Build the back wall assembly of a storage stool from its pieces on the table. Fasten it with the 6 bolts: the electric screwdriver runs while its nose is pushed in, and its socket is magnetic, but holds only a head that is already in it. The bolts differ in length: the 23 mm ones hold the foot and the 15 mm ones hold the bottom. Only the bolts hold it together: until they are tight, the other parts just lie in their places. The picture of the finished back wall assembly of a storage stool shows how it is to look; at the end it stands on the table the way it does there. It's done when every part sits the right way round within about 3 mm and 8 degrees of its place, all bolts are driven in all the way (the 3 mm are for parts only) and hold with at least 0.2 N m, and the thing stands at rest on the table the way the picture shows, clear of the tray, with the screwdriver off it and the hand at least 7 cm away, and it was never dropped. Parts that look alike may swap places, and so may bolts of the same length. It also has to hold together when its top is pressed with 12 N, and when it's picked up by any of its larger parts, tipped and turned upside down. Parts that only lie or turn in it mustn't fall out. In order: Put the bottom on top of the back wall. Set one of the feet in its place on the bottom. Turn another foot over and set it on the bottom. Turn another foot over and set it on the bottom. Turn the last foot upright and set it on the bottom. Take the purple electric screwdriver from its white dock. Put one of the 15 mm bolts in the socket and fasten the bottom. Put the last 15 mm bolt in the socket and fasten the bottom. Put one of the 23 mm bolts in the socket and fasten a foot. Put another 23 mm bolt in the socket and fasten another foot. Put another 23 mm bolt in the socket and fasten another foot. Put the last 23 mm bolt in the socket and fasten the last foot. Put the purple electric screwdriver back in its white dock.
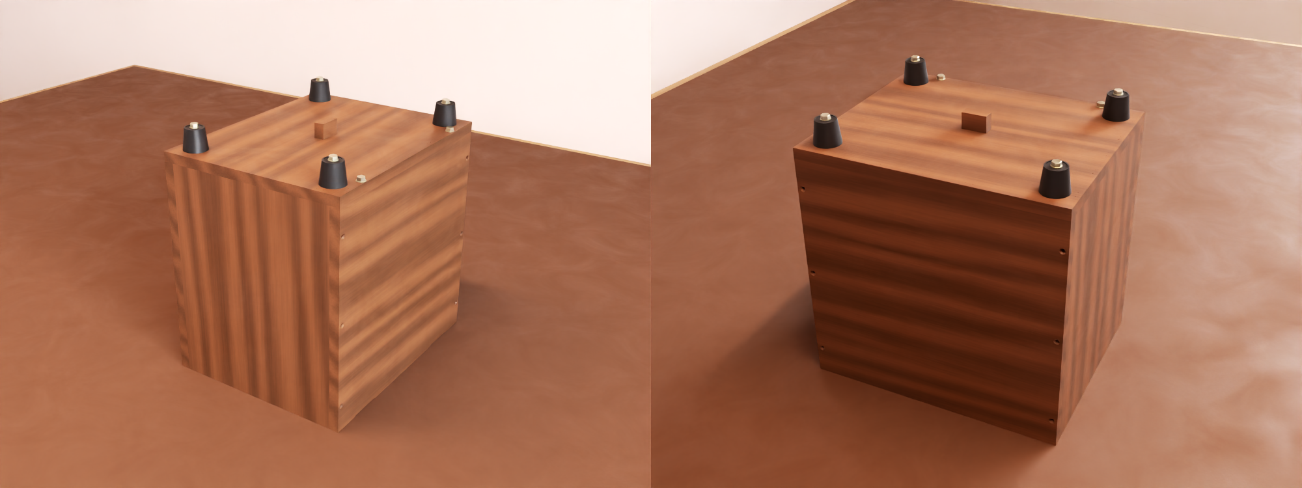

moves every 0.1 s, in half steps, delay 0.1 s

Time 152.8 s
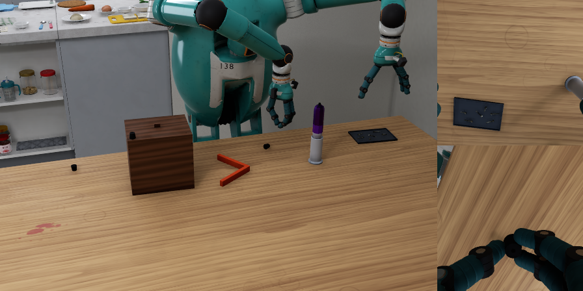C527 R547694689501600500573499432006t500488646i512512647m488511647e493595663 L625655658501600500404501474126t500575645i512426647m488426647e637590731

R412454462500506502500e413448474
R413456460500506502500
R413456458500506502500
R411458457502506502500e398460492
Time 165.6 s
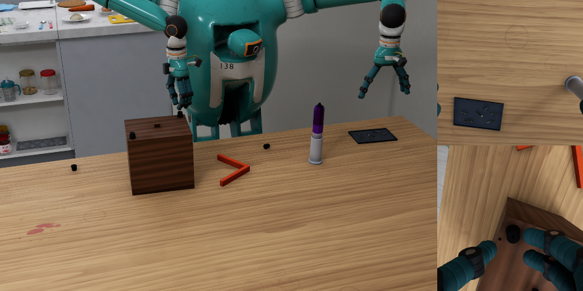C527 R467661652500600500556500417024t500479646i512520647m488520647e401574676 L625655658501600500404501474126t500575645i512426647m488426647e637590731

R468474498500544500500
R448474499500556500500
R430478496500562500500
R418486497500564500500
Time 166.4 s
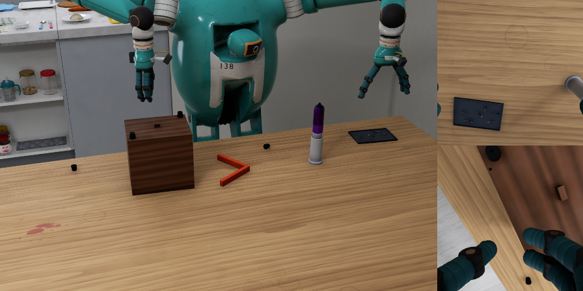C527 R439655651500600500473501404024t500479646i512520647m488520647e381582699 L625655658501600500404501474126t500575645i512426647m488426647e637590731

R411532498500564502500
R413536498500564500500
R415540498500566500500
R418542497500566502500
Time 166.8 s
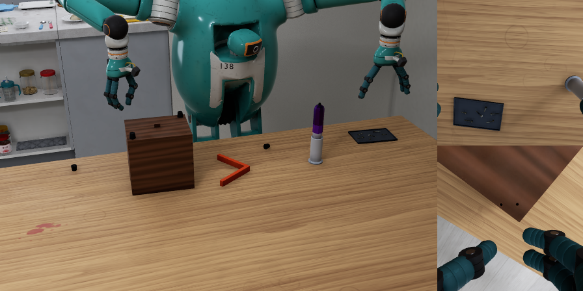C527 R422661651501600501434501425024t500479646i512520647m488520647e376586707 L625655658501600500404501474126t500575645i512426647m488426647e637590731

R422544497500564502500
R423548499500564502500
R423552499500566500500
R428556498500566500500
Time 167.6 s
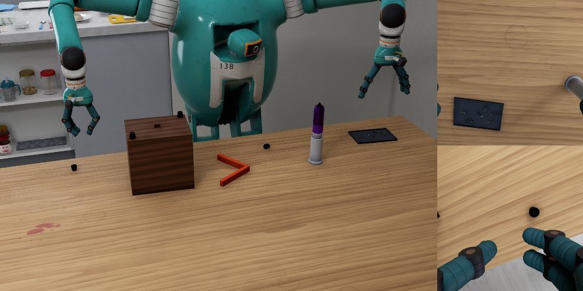C527 R389684650500600500401500515024t500479646i512520647m488520647e374589712 L625655658501600500404501474126t500575645i512426647m488426647e637590731

R460572496500566502500
R472568500498560502500
R484560502498554502500
R490546501500544500500e506518475
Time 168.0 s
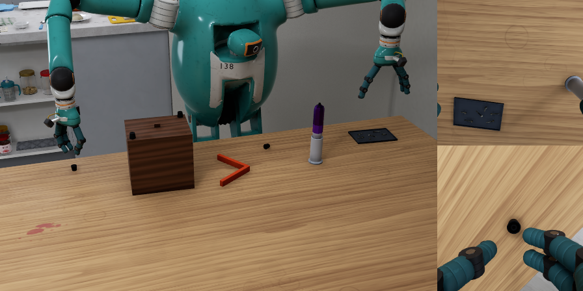C527 R380700649500600501420500560024t500479646i512520647m488520647e377590703 L625655658501600500404501474126t500575645i512426647m488426647e637590731

R494532499500530500500
R496520501500516500500
R499504496498506500500
hold
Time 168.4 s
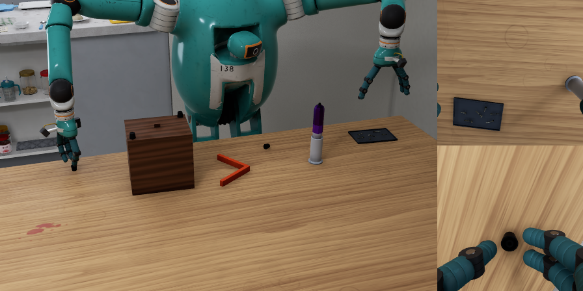C527 R378708649500600500437500578024t500479646i512520647m488520647e378593698 L625655657501600500404501474126t500575645i512426647m488426647e638591731

R500502502500500500500
hold
hold
hold
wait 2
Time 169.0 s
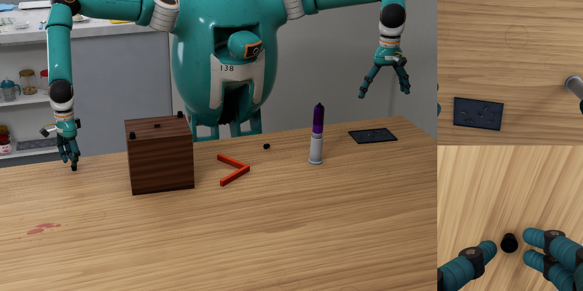C527 R378708649500600500437500578024t500479646i512520647m488520647e378593698 L625655658501600500404501474126t500575645i512426647m488426647e638591731

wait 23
R500504500
R502512500
R502518500
R500522500t500501500i500499500m500499500
R500520502t500506500i500494500m500495500
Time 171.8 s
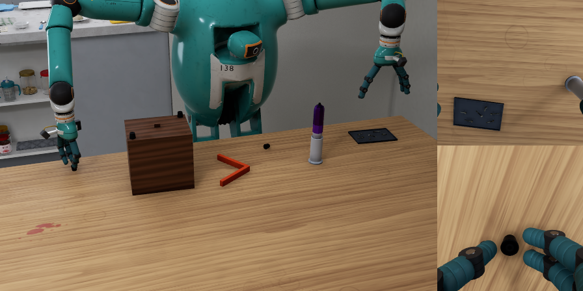C527 R378710649500600500437500578024t500479646i512520647m488520647e378594696 L625655658501600500404501474126t500575645i512426647m488426647e638591731

R500514500498500500500
Rt500506500i500494500m500495500
R500502500t500502499i500498499m500498499
Rt500505498i500496499m500496499
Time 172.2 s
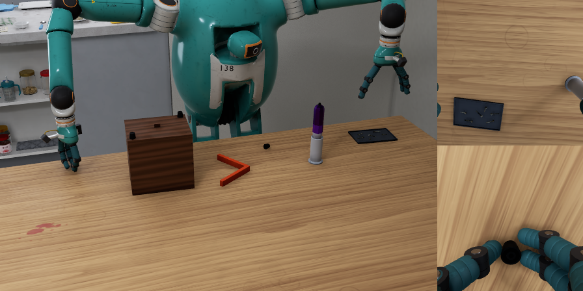C527 R378713650500600500437500578013t500484646i512514647m488515647e379595695 L625655658501600500404501474126t500575645i512426647m488426647e638591731

hold
Ri500497499m500495498
hold
Rm500494498
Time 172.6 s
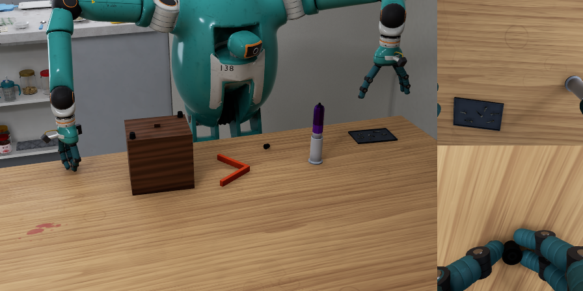C527 R378714650500600500437500578010t500486645i512511646m488515647e379595695 L625655658501600500404501474126t500575645i512426647m488426647e638591731

hold
Rm500495499
hold
hold
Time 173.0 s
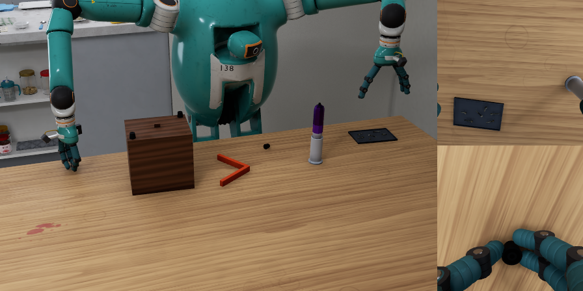C527 R378714650500600500437500578009t500486645i512511645m488515647e379595695 L625655658501600500404501474126t500575645i512426647m488426647e638591731

R500500500500500502500
R502500502499500508500
R504500503496500514500e497500508
R506498503493500521500t500502499
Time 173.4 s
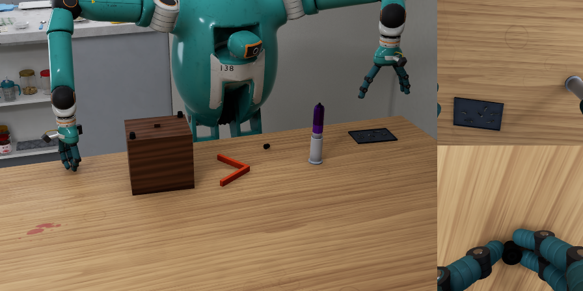C527 R378714650498600499437499578009t500486645i512510645m488515647e379595695 L625655658501600500404501474126t500575645i512426647m488426647e638591731

R508498503492500529500i500501500
R510494499489500535500m500496498
R508500503489500537500t500502500
R508500501489500535500
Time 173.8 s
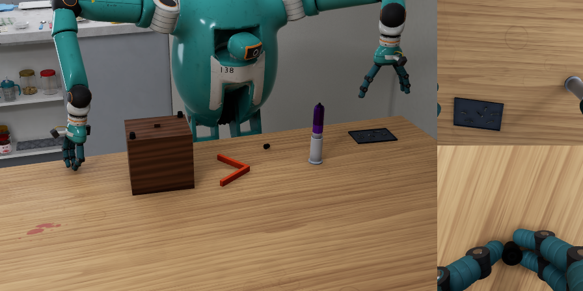C527 R379713650477597494438491578010t500486645i512511645m488514647e379595695 L625655658501600500404501474126t500575645i512426647m488426647e638591731

R510500499489500535500m500497499
R510500501489500537500
R510500501487500535500
R510502501487500535500
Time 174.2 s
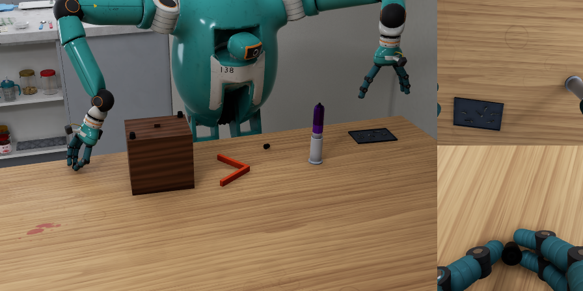C527 R381713650452587486442481579010t500486645i512511645m488514646e382599688 L625655658501600500404501474126t500575645i512426647m488426647e638592731

R508504501489500535500e529544453
R508506503491500535500
R507506505489502533500
R507508505492500525500
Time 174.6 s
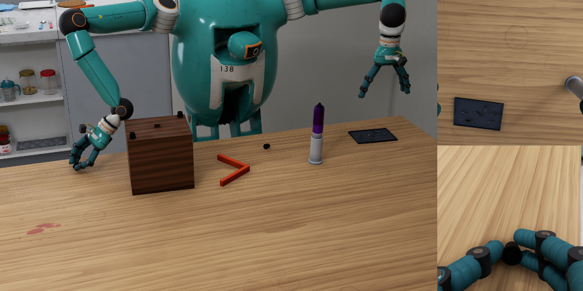C527 R382713650432570479448473581010t500486645i512511645m488514646e388607678 L625655658501600500404501474126t500575645i512426647m488426647e638591731

R508502501496500514500
R506500503499500506500t500501500m500499500
R504502503500500502500t500499500m500501500
Rt500498500i500502500m500502500
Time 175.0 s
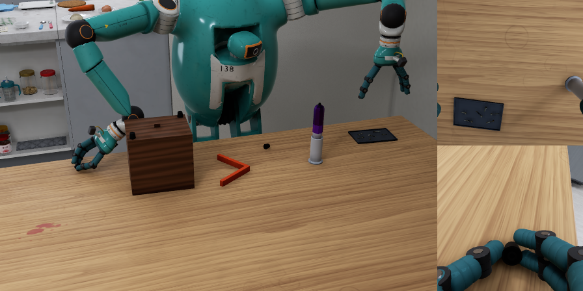C527 R384713651423560477451470582010t500485646i512511645m488515647e392614673 L625655658501600500404501474126t500575645i512426647m488426647e638591731

Rt500497500i500504500m500503500
Rt500496500i500505500m500504500
R500498500t500495500i500506501
R500494500501500496500
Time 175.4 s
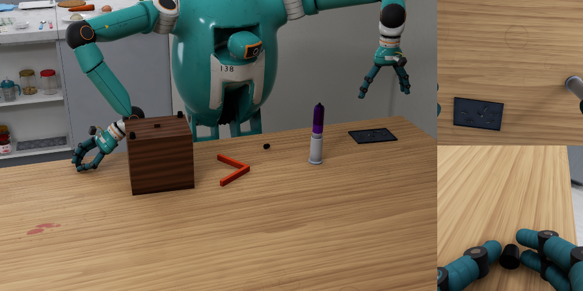C527 R384713651423560477452470582016t500483646i512514645m488518647e392614673 L625655658501600500404501474126t500575645i512426647m488426647e638591731

R500492500503500490500i500504501
R496492499507500481500
R494492499510500469500
R494492497511500463500
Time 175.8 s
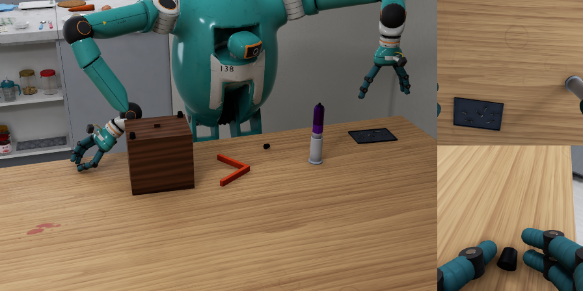C527 R384712651428566478449472582023t500479646i512519646m488520647e389609676 L625655658501600500404501474126t500575645i512426647m488426647e638591731

R494492497512500459500
R492492497512500459500
R492492499514500459500
R494492499514500459500
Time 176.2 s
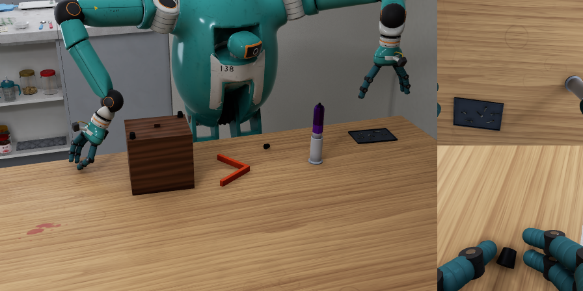C527 R383711651450586485443480580023t500479646i512520646m488520647e381599689 L625655658501600500404501474126t500575645i512426647m488426647e638591731

R492492497512500459500
R490494497512500459500
R490494497512500459500
R494494497511500465500
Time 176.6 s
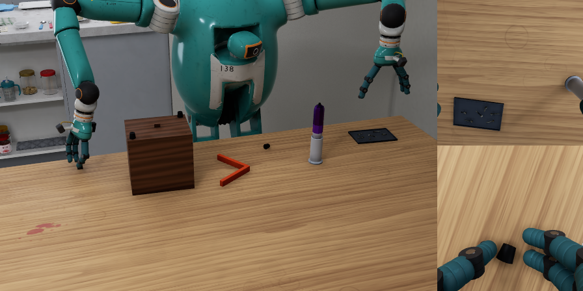C527 R382710651479598494439491578023t500479646i512520646m488520647e378594698 L625655658501600500404501474126t500575645i512426647m488426647e638591731

R496496499508500473500
R498498500504498482500
hold
hold
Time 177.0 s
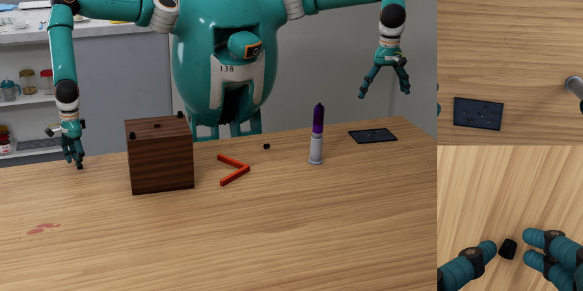C527 R381709650500600499437500578023t500479646i512520646m488520647e377594699 L625655658501600500404501474126t500575645i512426647m488426647e638591731

hold
hold
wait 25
R502506502500502500500
R502512502500506500500
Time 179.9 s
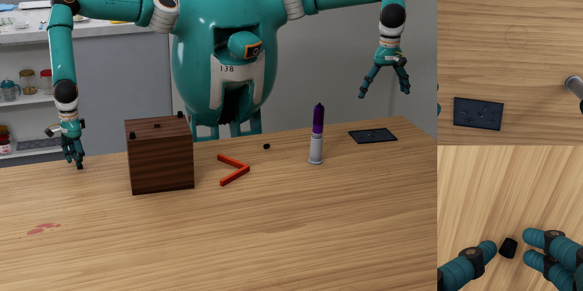C527 R381709650500600500437500578023t500479646i512520646m488520647e377594699 L625655658501600500404501474126t500575645i512426647m488426647e638591731

R502518502
R502522502502504500500t500503500i500498500m500497500
R500518502t500506500i500495500m500495500
R500512500m500495500
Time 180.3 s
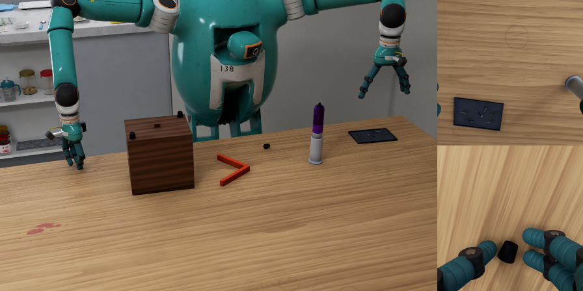C527 R382713651500600500440500580023t500479646i512519646m488519647e378595697 L625655658501600500404501474126t500575645i512426647m488426647e638591731

Rt500505500i500495500m500495500
Rt500504500i500495500m500495500
Rt500502499i500499499m500498499
Rt500505498i500497499m500496498
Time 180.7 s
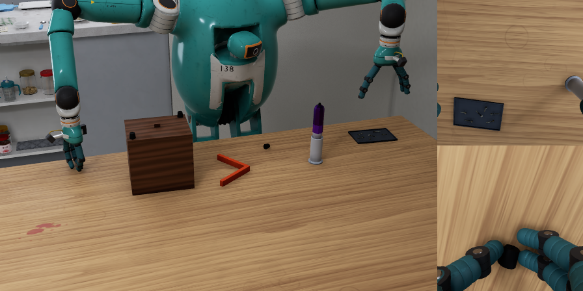C527 R382714651500600500440500580011t500485646i512514647m488514647e378596696 L625655658501600500404501474126t500575645i512426647m488426647e638591731

hold
Rt500505498
Rm500495499
hold
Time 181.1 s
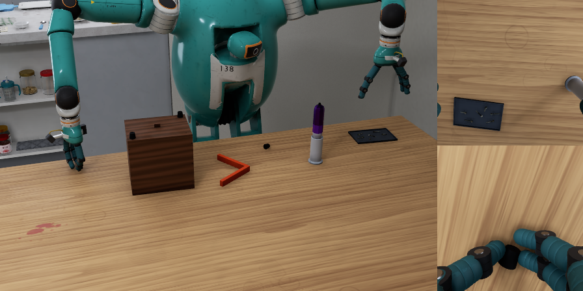C527 R382714651500600500440500580008t500487645i512511646m488514646e378596696 L625655658501600500404501474126t500575645i512426647m488426647e638591731

Rt500503499
Rm500494498
hold
R500500502500500502500m500495498
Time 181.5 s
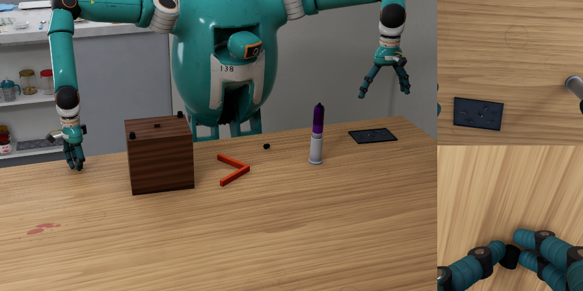C527 R382714651500600500440500580008t500487645i512511645m488514647e378596696 L625655658501600500404501474126t500575645i512426647m488426647e638591731

R502498502497500510500
R504498503496500518500t500502499
R508496503494500527500
R510494501493500535500
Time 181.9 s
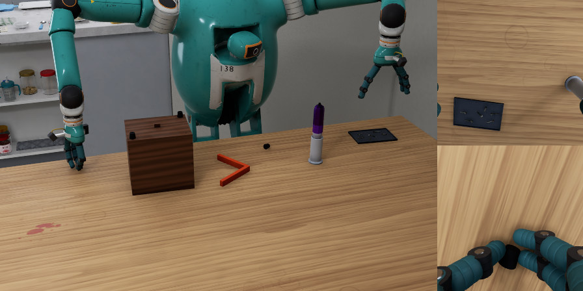C527 R382714651493600499440497580008t500487645i512511645m488514647e378596696 L625655658501600500404501474126t500575645i512426647m488426647e638591731

R512494500491500539500
R512496500489500539500m500496499
R510498501489500539500t500502500
R510498501490500541500
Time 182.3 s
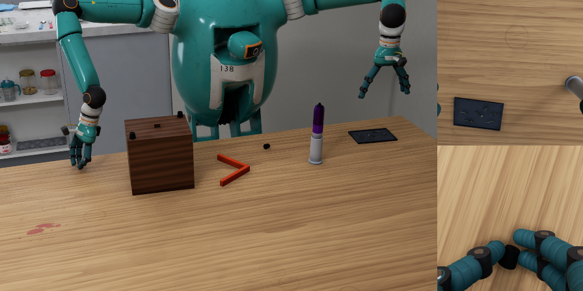C527 R383713652466594492442485580008t500487645i512511645m488514647e380597692 L625655658501600500404501474126t500575645i512426647m488426647e638591731

R512498502490500541500i500501500
R514500502491502539500t500503499e537536440
R512502502491502539500
R510504501491500539500
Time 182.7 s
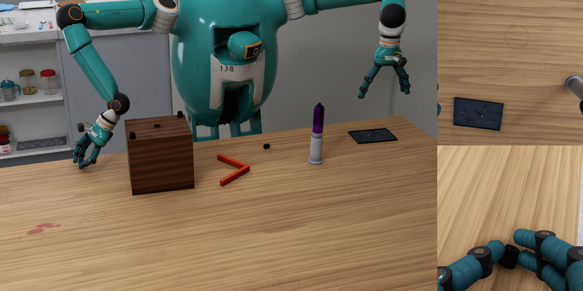C527 R386712652437576486450474582008t500487645i512512645m488513647e388606678 L625655658501600500404501474126t500575645i512426647m488426647e638591731

R509506505494500531500
R510504503495500523500i500499500
R508502501
R508504503499500504500t500502499m500497499
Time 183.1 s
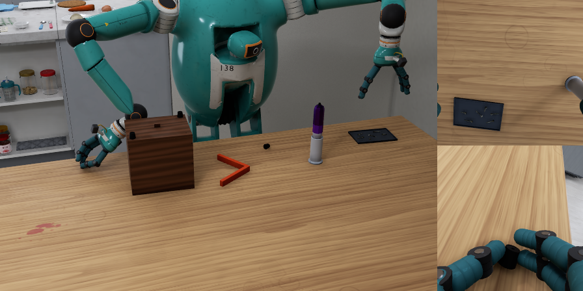C527 R387712652423561482455468584008t500487645i512512645m488513647e393613672 L625655658501600500404501474126t500575645i512426647m488426647e638591731

R506504503t500501500i500501500m500499500
R504504503t500499500m500501500
Rt500497500i500503500m500502500
Rt500496500i500504500m500503500
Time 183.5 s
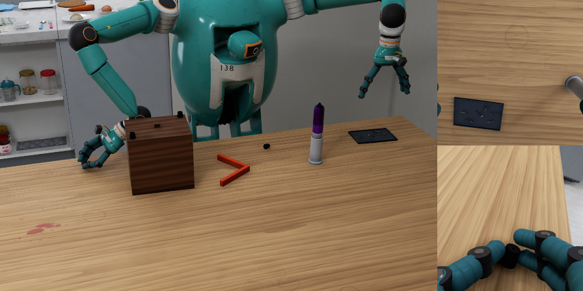C527 R388713653422560482456468584009t500487645i512512645m488514647e395615671 L625655658501600500404501474126t500575645i512426647m488426647e638591731

Rt500495500i500505500m500504500
Rt500495500i500505501m500505500
R500496500500500498500t500496500i500505501
R500492500501500494500
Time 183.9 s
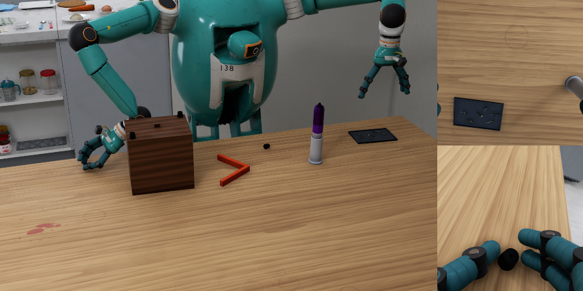C527 R388713653422560482456468584018t500481645i512516646m488518647e395615671 L625655658501600500404501474126t500575645i512426647m488426647e638591731

R500490498504500482500
R498492498508500469500
R496492499509500461500
R496492501510500457500
